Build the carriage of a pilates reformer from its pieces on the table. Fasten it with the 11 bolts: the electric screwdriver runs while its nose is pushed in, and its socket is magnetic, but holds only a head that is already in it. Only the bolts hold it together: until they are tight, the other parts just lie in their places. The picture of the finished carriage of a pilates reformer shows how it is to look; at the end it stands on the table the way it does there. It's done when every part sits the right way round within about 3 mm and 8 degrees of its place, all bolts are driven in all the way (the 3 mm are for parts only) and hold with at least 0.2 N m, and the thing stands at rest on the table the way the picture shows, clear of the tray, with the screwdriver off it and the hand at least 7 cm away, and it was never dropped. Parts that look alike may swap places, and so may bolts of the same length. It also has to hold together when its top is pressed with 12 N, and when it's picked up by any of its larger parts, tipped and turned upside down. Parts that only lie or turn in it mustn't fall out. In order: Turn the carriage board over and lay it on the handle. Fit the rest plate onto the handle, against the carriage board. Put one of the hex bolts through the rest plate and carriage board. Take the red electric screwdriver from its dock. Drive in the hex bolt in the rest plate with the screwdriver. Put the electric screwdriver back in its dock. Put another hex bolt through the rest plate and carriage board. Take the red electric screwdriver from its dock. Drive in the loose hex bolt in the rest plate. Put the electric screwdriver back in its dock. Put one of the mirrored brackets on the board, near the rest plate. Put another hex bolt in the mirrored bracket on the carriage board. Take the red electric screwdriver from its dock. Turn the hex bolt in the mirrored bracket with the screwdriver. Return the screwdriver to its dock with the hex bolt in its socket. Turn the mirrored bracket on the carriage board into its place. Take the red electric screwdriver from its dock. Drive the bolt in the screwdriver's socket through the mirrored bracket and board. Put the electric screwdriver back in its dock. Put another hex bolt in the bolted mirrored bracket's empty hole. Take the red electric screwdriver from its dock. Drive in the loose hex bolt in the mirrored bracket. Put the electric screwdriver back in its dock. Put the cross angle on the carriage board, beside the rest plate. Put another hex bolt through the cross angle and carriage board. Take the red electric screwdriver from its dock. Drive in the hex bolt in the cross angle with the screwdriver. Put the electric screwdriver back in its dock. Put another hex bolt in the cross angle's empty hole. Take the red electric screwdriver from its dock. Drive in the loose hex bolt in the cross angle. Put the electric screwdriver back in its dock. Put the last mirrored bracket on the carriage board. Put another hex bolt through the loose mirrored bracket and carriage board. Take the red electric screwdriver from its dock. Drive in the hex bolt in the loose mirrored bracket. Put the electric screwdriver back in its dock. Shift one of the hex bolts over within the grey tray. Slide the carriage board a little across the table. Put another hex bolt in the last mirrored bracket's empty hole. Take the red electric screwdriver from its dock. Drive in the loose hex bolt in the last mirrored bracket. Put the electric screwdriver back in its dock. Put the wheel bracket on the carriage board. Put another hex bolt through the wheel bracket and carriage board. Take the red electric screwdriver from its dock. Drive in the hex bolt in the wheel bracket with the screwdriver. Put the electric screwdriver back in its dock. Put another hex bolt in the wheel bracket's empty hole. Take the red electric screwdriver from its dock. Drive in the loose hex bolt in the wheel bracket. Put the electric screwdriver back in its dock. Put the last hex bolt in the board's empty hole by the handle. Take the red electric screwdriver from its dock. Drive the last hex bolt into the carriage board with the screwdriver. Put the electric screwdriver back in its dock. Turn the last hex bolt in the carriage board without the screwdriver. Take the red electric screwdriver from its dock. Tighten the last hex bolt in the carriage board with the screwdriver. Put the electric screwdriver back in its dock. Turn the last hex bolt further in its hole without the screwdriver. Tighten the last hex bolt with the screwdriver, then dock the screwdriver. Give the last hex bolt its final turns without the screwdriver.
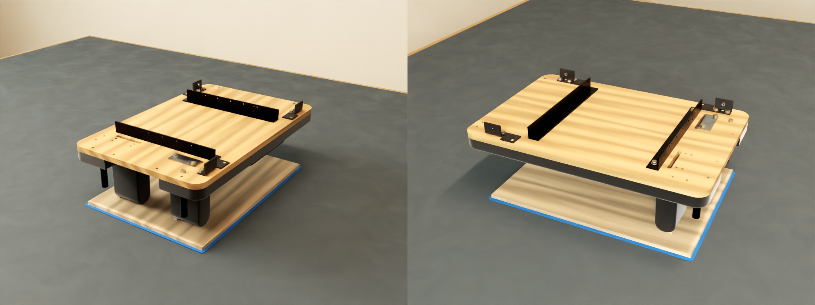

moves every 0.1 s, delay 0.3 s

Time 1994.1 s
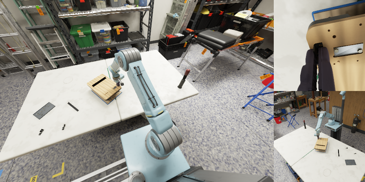C552 R457666400500600499436500423004e493562350

R499502499
R498502500
hold
R497502500
hold
R497502502
R497502502500500501500
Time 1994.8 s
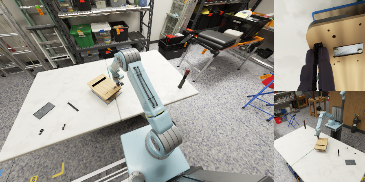C552 R457666400501600499436500423004e492563350

R498502502500501501500
R500502501
R501502500
R502501499
R502502498
hold
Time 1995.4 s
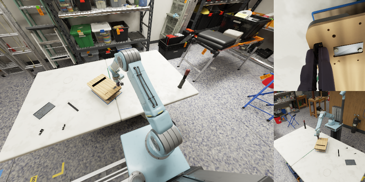C552 R457666400501600499435499424004e493563350

hold
R501502499
R501502500
hold
R502502500
R503503501
hold
R504502501
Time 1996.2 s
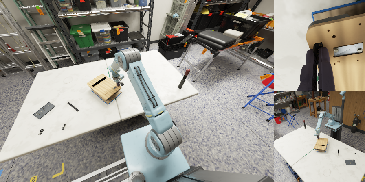C552 R457666400500600499435499424004e493563350

R505502501
R507502501
R500500500500500500500
hold
hold
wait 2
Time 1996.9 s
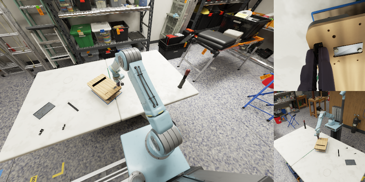C552 R457666400499600499435499424004e493562350

hold
hold
hold
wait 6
R501500500500500500514
R501500500500500500505
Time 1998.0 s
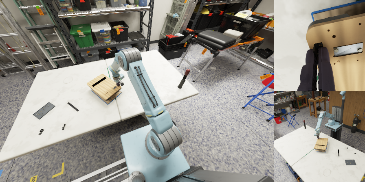C552 R457666400499600499435499424004e493562350

hold
hold
hold
hold
hold
R499500499
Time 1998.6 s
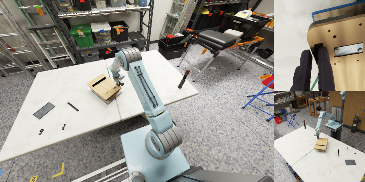C552 R458666400499600499435499424012e494562350

hold
R499499499
R499496499
R499491499
R500488499
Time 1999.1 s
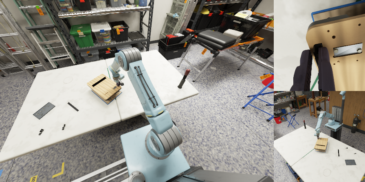C552 R457666400499600499435499424011e493562350

R500487499
R500488500
hold
hold
R500500500
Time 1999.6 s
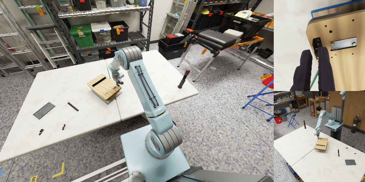C552 R457661399499600499435499424011e494559348

hold
hold
hold
hold
hold
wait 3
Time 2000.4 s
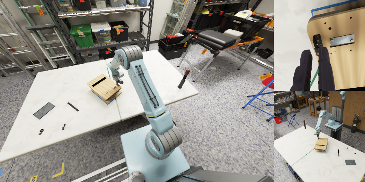C552 R457660399499600499435499424011e494558348

hold
hold
hold
hold
hold
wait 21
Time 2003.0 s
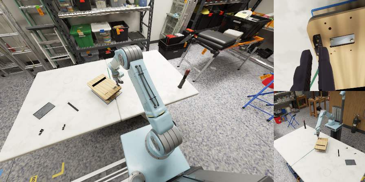C552 R457660399499600499435499424011e494558348

hold
hold
hold
hold
hold
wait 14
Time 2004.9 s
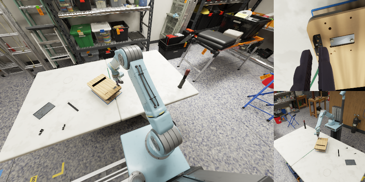C552 R457660399499600499435499424011e494558348

hold
hold
hold
hold
hold
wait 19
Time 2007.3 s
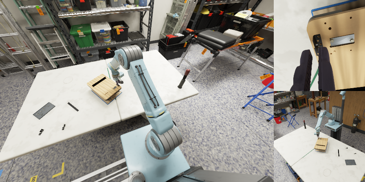C552 R457660399499600499435499424011e494558348

hold
hold
hold
hold
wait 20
R500497500
